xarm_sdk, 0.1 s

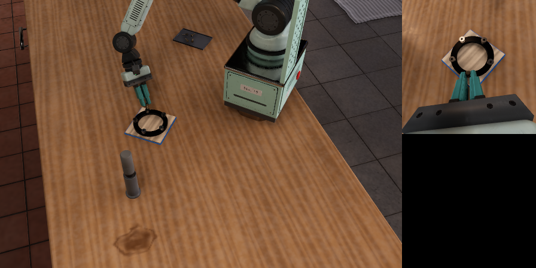R 350 241 818, -46 30 -83, 55 84 -1, 11. Camera -339 1163 1928, 30 -59 -75, -89 -45 0
arm.set_servo_cartesian([350.1, 241.1, 818.1, -179.4, -33.5, 146.3])
arm.set_gripper_position(97)

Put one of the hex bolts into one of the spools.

arm.set_servo_cartesian([350.1, 241.1, 816.0, -179.4, -33.8, 146.3])
arm.set_gripper_position(2)
